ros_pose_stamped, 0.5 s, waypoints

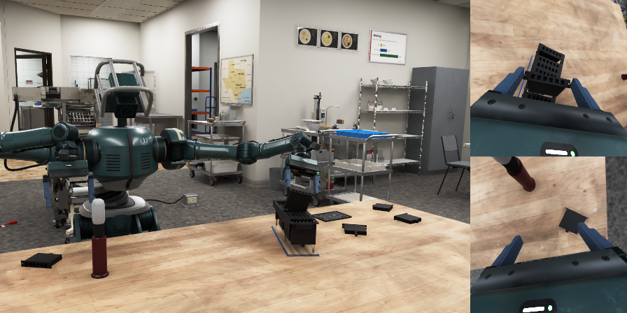R 444 -269 182, 26 0 -97, 0 -100 0, 110. L 640 456 194, 57 -40 -72, -35 -91 23, 93. Base. Camera 1756 -453 502, -86 49 -14, 49 87 2
right_pose: {position: {x: 0.4443, y: -0.2690, z: 0.1824}, orientation: {x: -0.991, y: -0.002, z: -0.130, w: 0.000}}
right_gripper: {position: 0.1100}
left_pose: {position: {x: 0.6399, y: 0.4563, z: 0.1938}, orientation: {x: 0.918, y: -0.126, z: 0.336, w: 0.170}}
left_gripper: {position: 0.0930}
base: {forward: 0.0000, left: 0.0000, turn_left: 0.000}

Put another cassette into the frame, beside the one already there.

right_pose: {position: {x: 0.4441, y: -0.2689, z: 0.1824}, orientation: {x: -0.991, y: -0.002, z: -0.130, w: 0.000}}
left_pose: {position: {x: 0.6299, y: 0.4596, z: 0.1923}, orientation: {x: 0.893, y: -0.135, z: 0.391, w: 0.177}}
left_gripper: {position: 0.0799}
